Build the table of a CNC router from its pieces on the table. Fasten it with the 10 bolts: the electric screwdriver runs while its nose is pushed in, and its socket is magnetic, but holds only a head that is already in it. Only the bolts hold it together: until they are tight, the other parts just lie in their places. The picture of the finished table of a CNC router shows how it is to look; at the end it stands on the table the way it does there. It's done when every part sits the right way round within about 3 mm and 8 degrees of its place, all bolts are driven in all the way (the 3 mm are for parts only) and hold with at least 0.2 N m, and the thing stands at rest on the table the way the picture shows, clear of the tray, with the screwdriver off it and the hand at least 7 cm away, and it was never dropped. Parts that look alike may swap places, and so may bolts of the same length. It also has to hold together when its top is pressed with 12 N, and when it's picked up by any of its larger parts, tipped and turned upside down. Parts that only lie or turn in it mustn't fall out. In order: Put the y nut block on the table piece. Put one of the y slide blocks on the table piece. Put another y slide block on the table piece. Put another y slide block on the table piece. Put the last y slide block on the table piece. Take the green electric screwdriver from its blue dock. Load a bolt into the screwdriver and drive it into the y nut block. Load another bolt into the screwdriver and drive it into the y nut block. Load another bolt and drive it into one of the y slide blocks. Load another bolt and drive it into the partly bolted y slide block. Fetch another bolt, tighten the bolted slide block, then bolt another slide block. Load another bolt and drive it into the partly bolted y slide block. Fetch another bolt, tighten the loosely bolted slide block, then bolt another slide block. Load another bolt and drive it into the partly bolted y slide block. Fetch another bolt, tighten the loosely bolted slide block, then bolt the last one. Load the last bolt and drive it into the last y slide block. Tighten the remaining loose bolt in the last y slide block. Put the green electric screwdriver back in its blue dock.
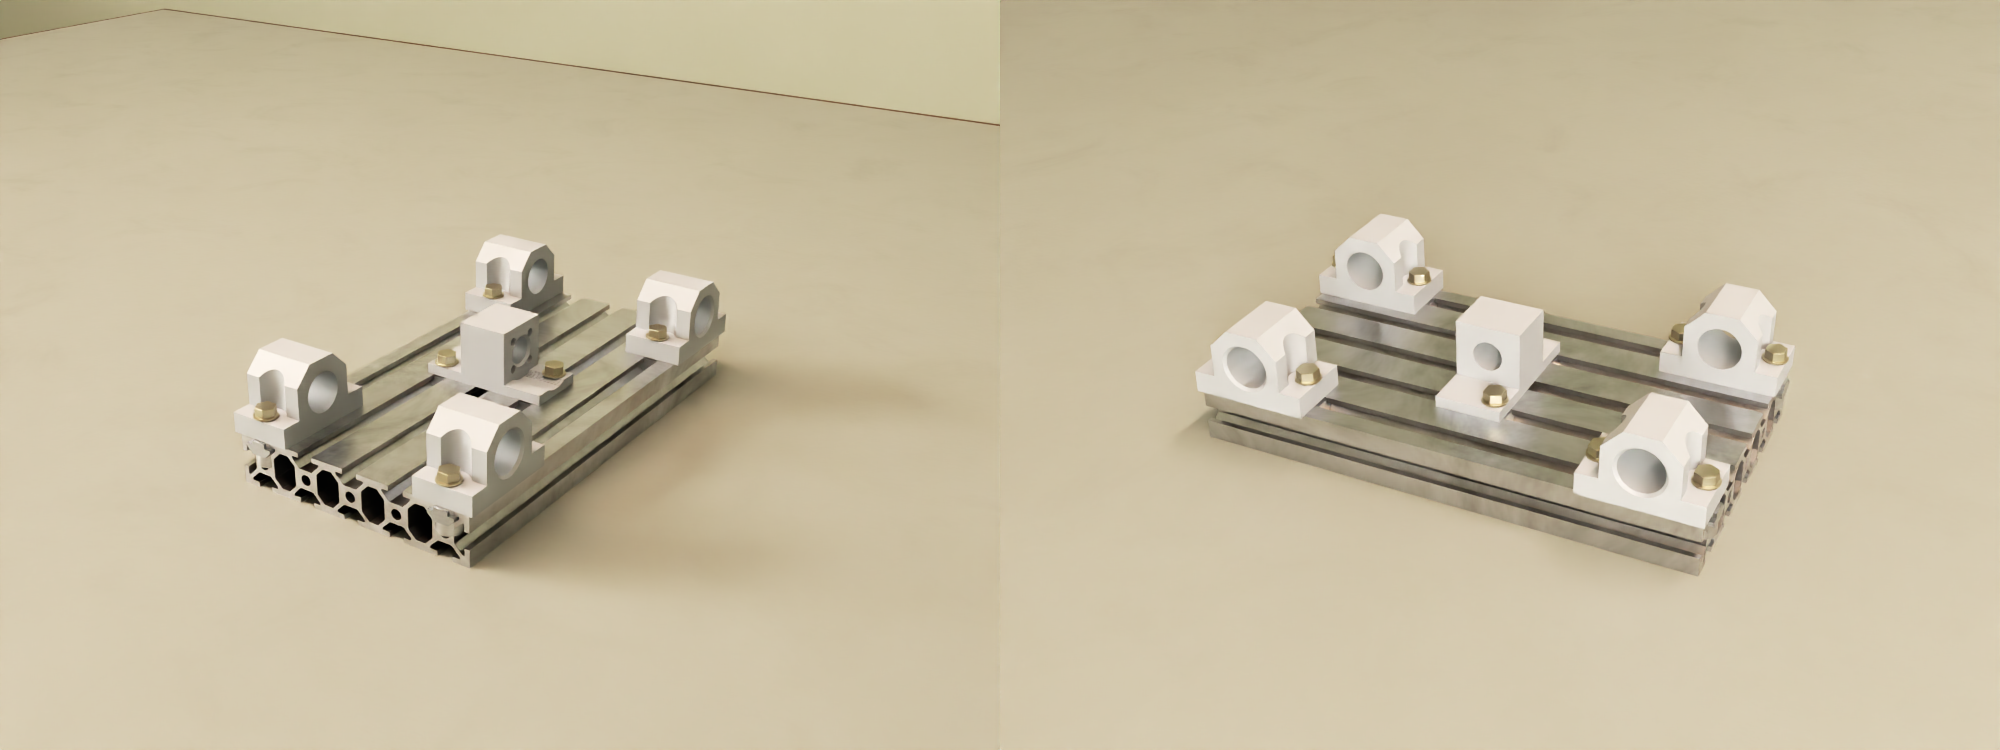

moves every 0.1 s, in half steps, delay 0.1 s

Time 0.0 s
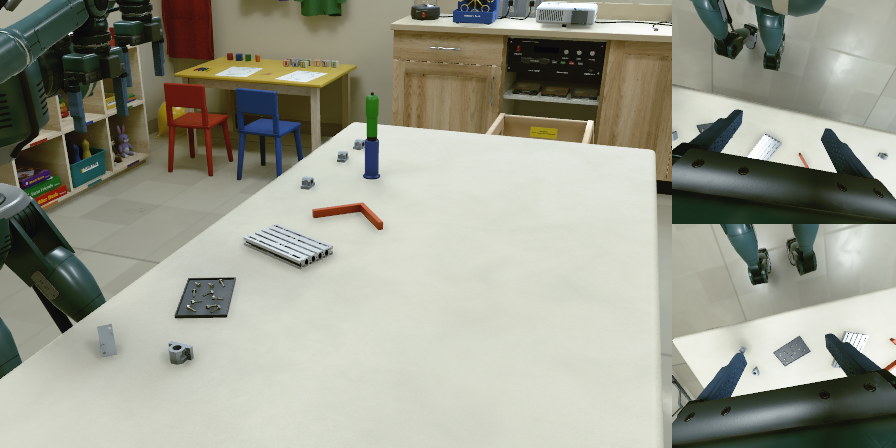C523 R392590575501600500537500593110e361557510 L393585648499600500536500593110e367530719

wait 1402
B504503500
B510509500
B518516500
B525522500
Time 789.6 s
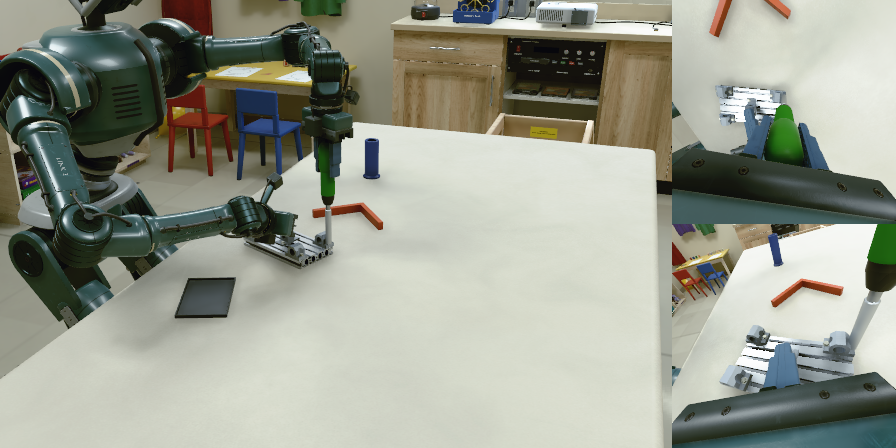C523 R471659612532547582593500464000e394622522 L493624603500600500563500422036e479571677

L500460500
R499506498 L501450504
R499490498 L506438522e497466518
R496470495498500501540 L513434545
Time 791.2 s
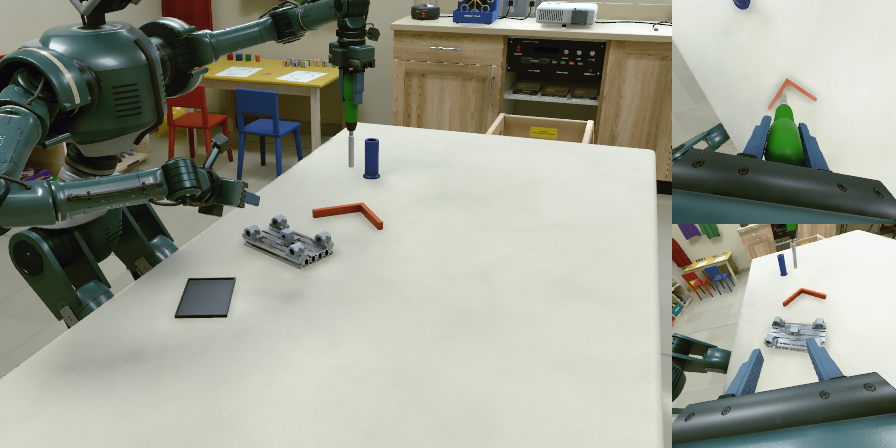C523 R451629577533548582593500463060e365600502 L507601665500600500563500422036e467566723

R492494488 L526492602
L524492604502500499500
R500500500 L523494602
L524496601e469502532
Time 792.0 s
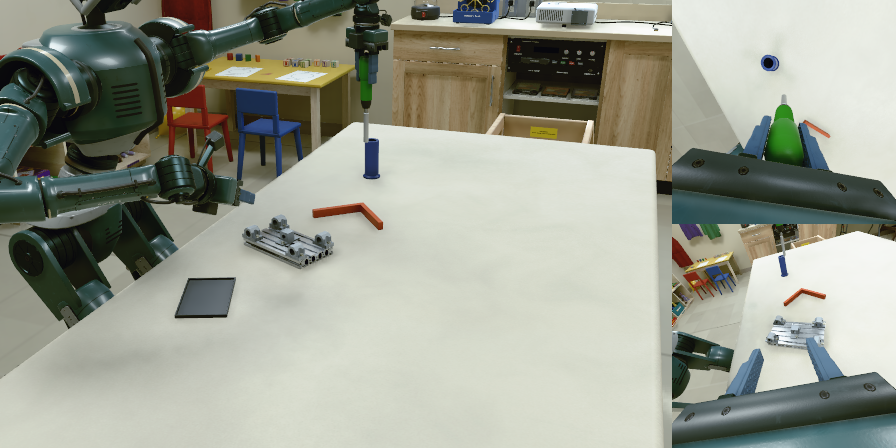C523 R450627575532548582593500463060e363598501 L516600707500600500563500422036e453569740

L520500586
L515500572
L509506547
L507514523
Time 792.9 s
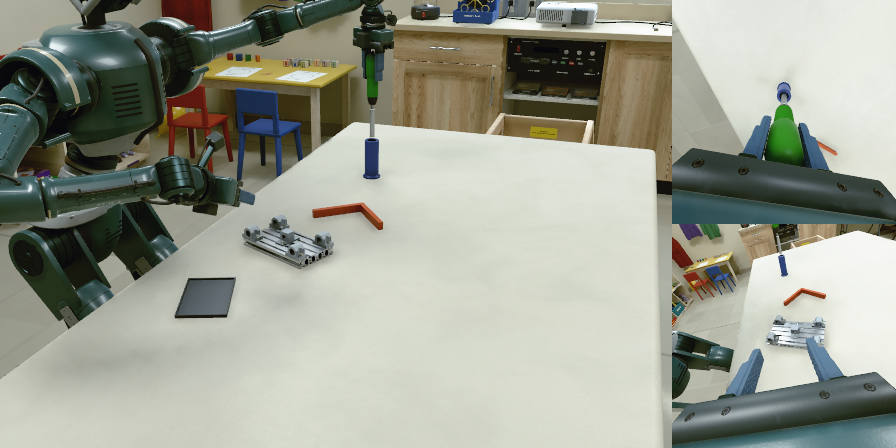C523 R450628575532548582593500463060e363598501 L521603729500600500563500422036e451570742

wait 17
L500502500
L499514498
L497528500
L497538500
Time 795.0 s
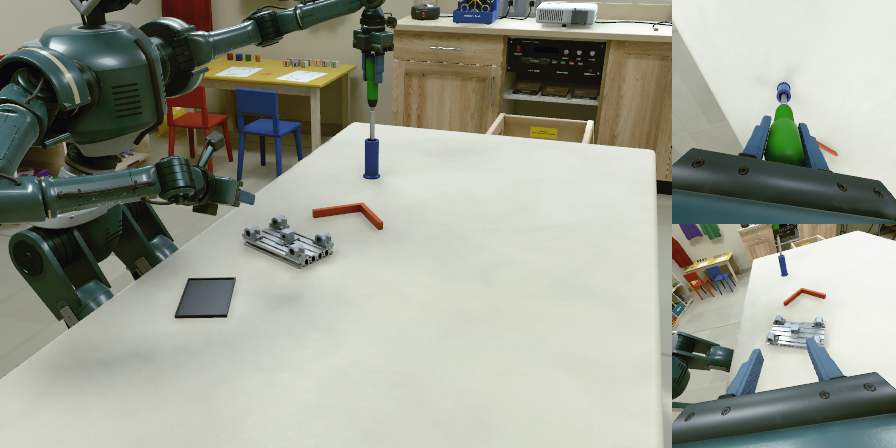C523 R450628575532548582593500463060e363598501 L521604729500600500563500422036e451571742

L500548500
L502564499
L500570500
L500564500
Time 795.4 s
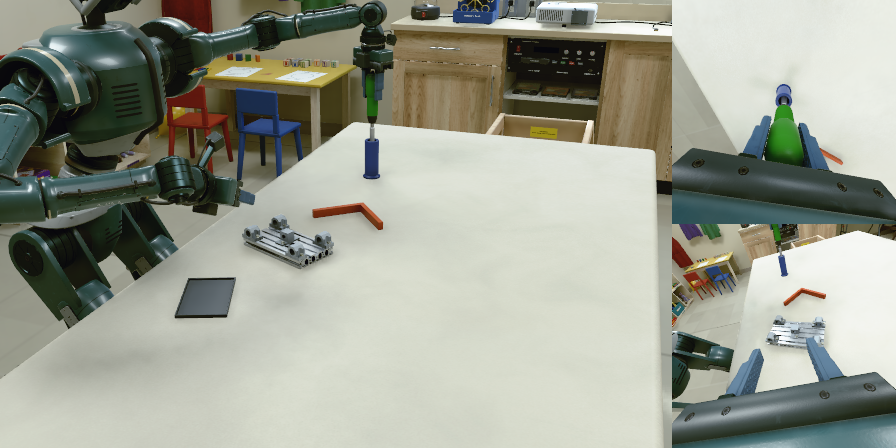C523 R450628575532548582593500463060e363598501 L521618729500600500563500422036e449574744

L499550498
L499534498
L497522500
L497516500
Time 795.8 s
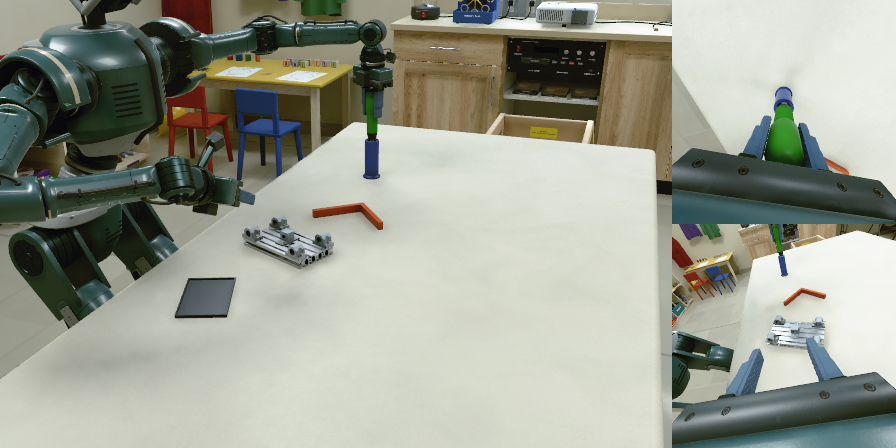C523 R450628575532548582593500463060e363598501 L521628728500600500563500422036e448576745

L500512500
hold
hold
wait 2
L500500500500500500526
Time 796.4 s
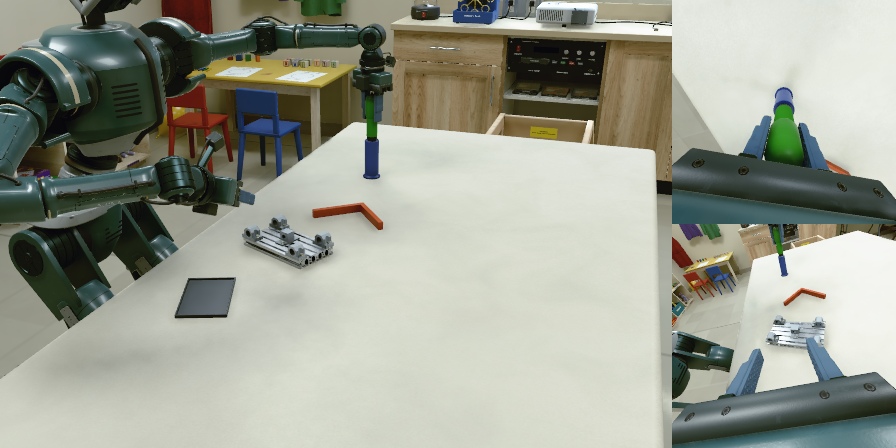C523 R450628575532548582593500463060e363598501 L521630729500600500563500422036e448577745

L500502500
hold
hold
hold
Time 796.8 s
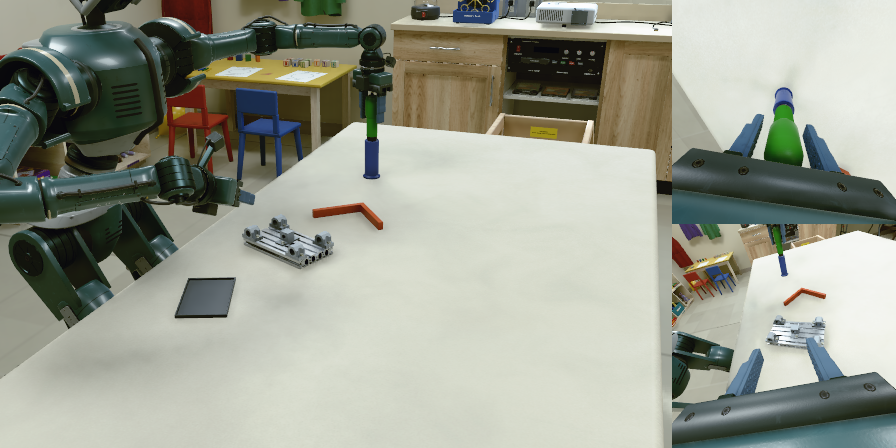C523 R450628575532548582593500463060e363598501 L521630728500600500563500422060e448577745

L500490500
L500472500
L500452500
L498434501
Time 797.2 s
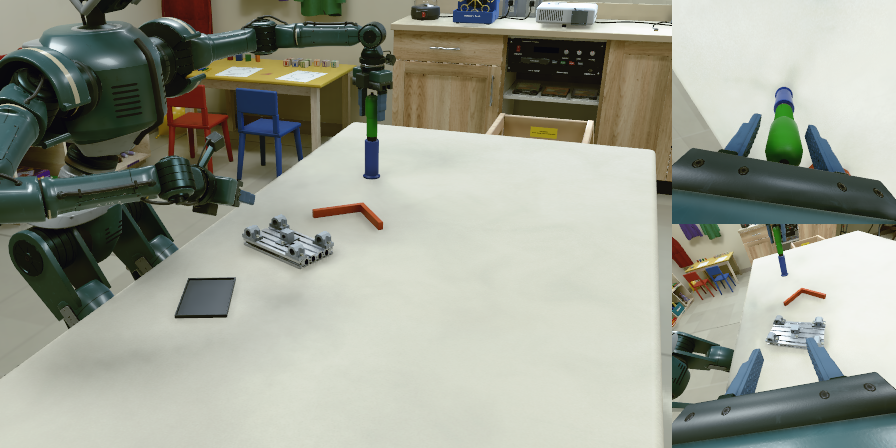C523 R450628575532548582593500463060e363598501 L521628729500600500563500422062e448577745

L500428500
L500434500
L500450500
L500466500e506484495
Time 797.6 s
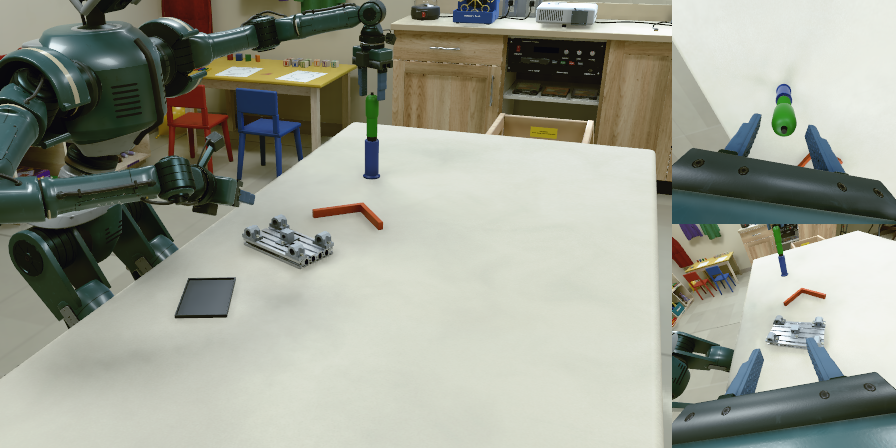C523 R450628575532548582593500463060e363598501 L521613729501600500563500422062e449574744

L500480500
hold
hold
hold
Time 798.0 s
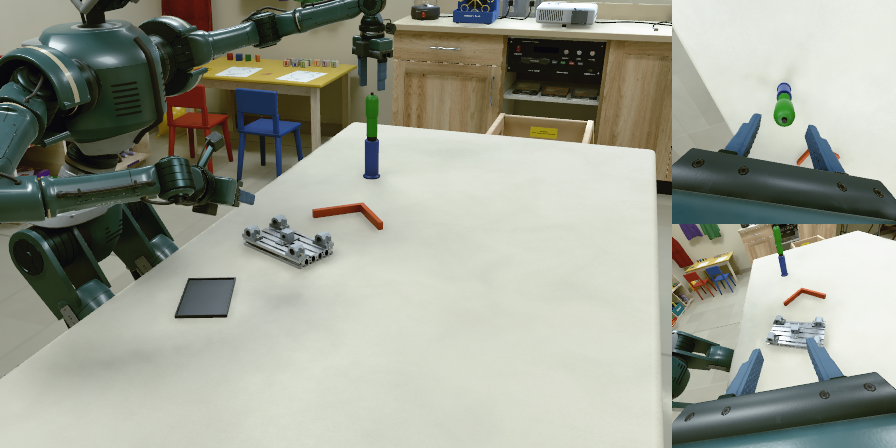C523 R449628575532548582593500463060e362598501 L521608729500600500563500422062e450572743

hold
hold
hold
hold
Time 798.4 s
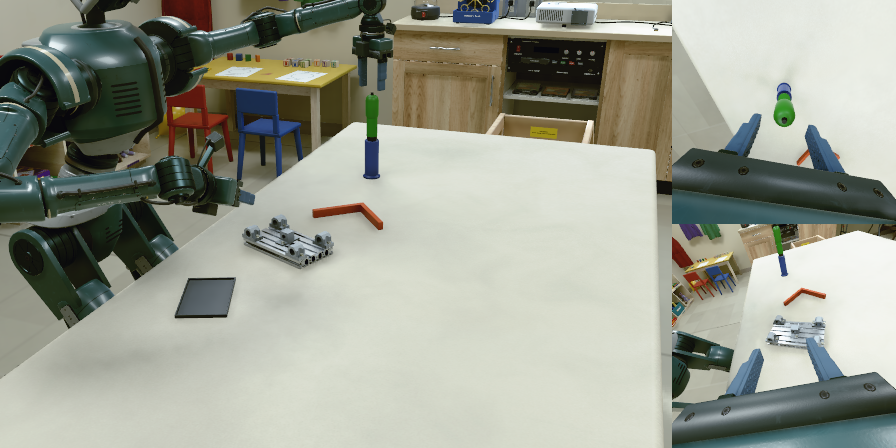C523 R450628575532548582593500463060e363598501 L521608729500600500563500422062e450572743

hold
hold
hold
hold
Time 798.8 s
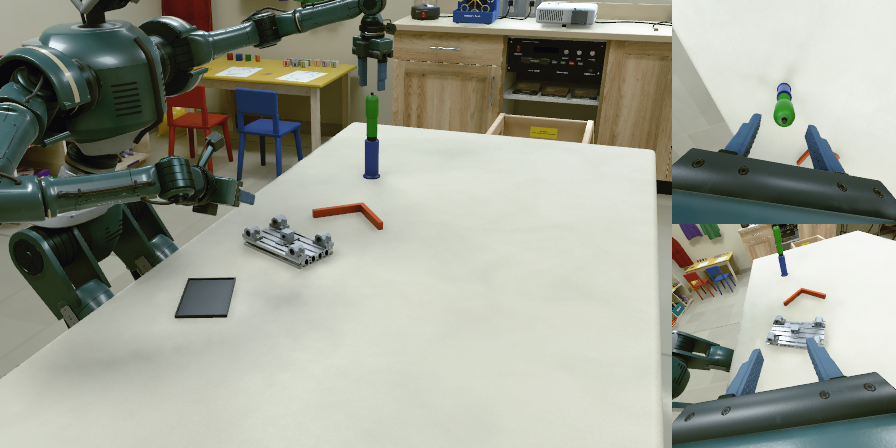C523 R450628575532548582593500463060e363598501 L521608729500600500563500422062e450572743

done
